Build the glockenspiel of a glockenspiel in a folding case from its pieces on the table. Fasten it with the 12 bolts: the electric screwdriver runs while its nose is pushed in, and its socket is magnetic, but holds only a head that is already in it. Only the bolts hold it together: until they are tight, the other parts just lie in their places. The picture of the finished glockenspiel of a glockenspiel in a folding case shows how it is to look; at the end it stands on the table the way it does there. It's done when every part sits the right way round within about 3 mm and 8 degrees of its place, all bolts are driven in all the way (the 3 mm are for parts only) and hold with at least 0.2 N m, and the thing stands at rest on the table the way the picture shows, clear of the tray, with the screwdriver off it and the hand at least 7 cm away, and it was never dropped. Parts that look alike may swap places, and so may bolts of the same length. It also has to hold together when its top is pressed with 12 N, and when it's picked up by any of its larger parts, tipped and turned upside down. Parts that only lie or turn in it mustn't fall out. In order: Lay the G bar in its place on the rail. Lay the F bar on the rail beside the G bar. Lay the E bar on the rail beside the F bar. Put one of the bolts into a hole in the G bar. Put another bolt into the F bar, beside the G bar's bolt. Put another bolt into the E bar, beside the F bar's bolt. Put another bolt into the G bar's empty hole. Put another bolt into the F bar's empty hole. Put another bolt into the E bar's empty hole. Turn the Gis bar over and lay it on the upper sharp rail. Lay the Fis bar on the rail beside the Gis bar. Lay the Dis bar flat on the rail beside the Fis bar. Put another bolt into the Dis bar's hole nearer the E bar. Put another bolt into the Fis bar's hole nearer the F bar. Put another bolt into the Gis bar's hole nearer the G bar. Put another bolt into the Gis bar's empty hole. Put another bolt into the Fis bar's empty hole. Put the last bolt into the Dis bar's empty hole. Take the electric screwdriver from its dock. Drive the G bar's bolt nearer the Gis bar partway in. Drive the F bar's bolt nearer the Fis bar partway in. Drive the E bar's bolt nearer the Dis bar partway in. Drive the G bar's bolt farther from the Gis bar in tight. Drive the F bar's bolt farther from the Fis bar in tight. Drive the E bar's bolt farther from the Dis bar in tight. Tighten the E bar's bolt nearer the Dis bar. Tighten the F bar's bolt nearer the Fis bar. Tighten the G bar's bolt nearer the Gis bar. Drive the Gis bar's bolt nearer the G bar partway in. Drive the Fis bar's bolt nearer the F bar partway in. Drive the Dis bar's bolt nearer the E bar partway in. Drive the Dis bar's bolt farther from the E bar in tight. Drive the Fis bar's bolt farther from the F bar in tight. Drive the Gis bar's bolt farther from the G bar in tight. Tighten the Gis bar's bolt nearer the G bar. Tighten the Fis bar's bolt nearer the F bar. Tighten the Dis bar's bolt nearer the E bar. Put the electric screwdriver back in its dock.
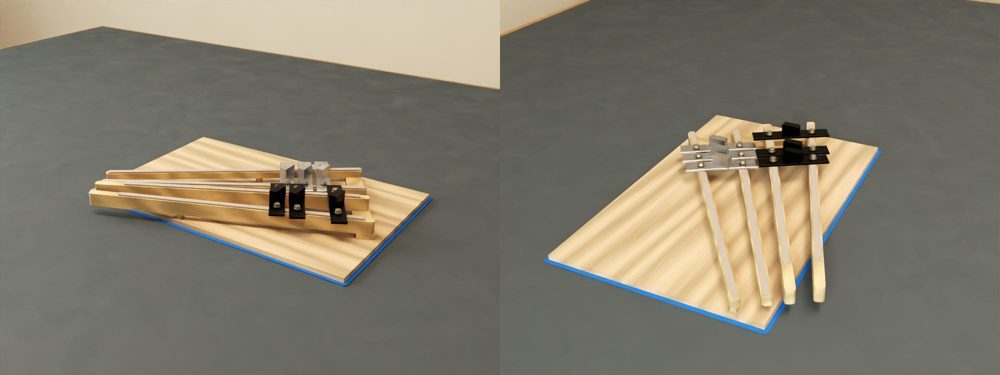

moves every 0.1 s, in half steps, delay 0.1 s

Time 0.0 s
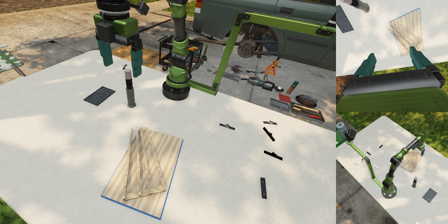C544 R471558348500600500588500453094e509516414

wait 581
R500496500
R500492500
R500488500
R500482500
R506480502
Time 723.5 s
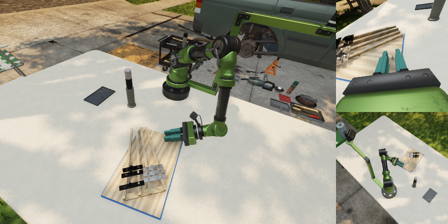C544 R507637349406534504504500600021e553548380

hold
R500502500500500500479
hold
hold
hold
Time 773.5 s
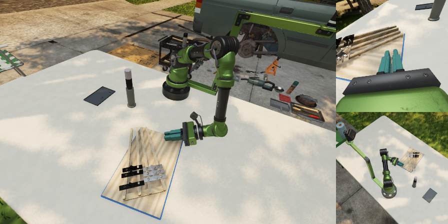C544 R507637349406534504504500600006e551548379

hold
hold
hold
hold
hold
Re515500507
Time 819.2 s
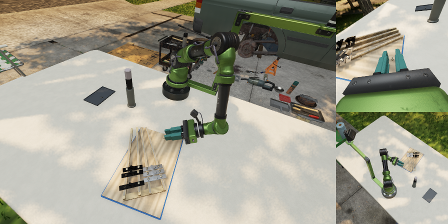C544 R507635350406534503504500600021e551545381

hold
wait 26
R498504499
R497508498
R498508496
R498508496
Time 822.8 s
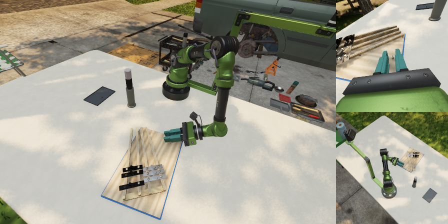C544 R507637349406534503504500600021e551548379

hold
Re510502503
hold
hold
hold
hold
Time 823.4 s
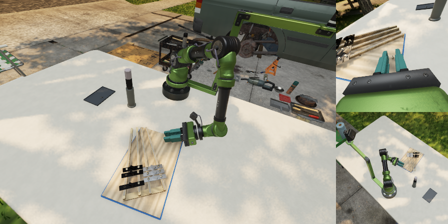C544 R507637349406534503504500600021e553548379

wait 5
R500502500500500500479
hold
hold
hold
R500502500
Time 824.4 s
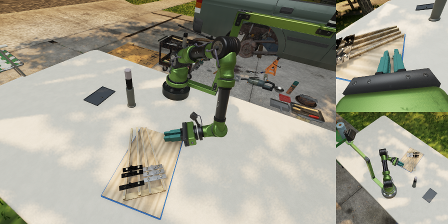C544 R507637349406533504504500600008e553548379

hold
hold
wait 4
Re508500503
hold
hold
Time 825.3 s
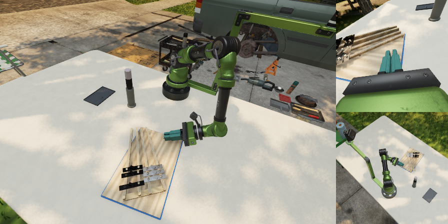C544 R507637349406534503504500600006e553548380

hold
hold
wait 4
R500498500
R500494500e488492499
R500486500
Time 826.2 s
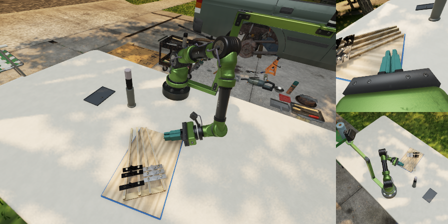C544 R507637349406534503504500600006e554548380

R500480500e483482505
R498474499496502499500
R497472498490506497500
R494476498478510496500
R491480495467514494500
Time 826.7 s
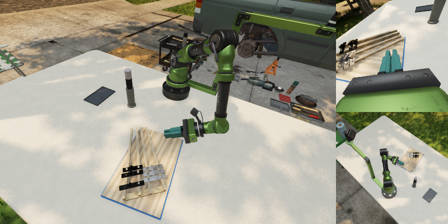C544 R506631349406535504505504600006e550543382

R488484493455520490500
R486488492447526486500
R486490489444528487500
R487490487443530488500e486480515
R487492487443532488500
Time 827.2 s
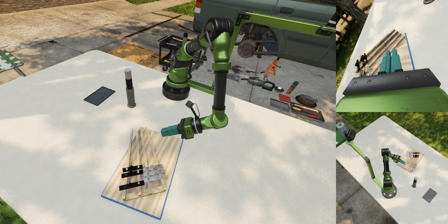C544 R503627347411546505527543586006e544536385

R488492486446532488500
R488490486447534486500
R490492484447536486500
R490492484449540488500
R490492484449540488500
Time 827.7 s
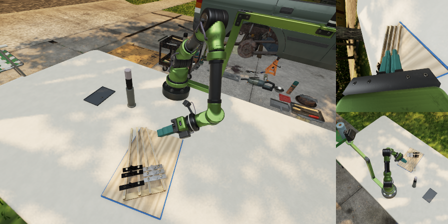C544 R500625343419559505555572542006e539531389

R488494483450540489500
R488496483451542487500
R489498481454544487500
R490502480454546487500
R492504478456548488500
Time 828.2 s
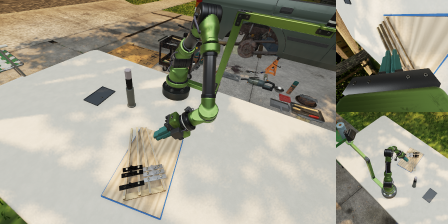C544 R497624338429570505568571481006e534528390

R490504480459548488500
R492504478459548488500
R490502477459550488500
R489502476461552488500
R489502476464554487500
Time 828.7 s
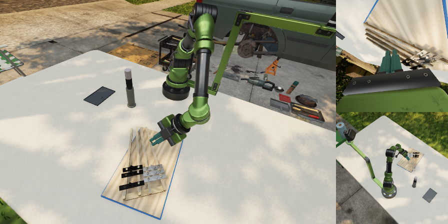C544 R494625332440580505553545428006e530529389

R490500474466554488500
R487500475467554490500
R489500476469556488500
R489500476469556488500
R487498475471558488500
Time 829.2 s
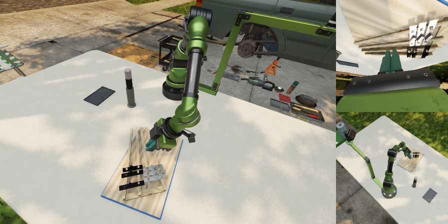C544 R491625325453588507510513401006e526531386

R484498475474558487500
R484498475476558489500
R483498474477560490500
R481498475479560488500
R480496477481560488500
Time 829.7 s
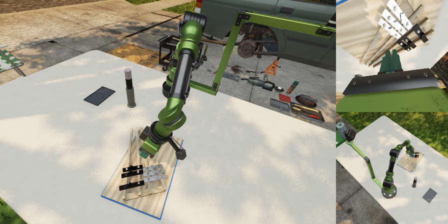C544 R487624318467594507455491411006e522535382

R480498477483562489500
R480498477483562489500
R480498477486562489500
R480498477489564489500
R478500480491564488500
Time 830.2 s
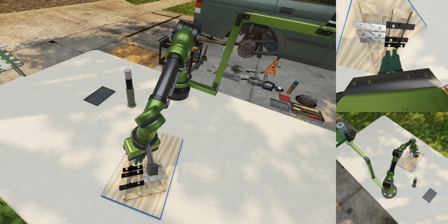C544 R482624312481598507413487453006e516541377

R478502480491562488500
R476504481493562489500
R478504483496560489500
R483508486497552490500
R486514489498540493500
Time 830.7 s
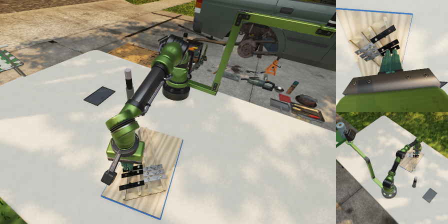C544 R476624306496600507401496512006e509551372

R491516493498526496500
R494514495500514497500
R498512499
R500508500
hold
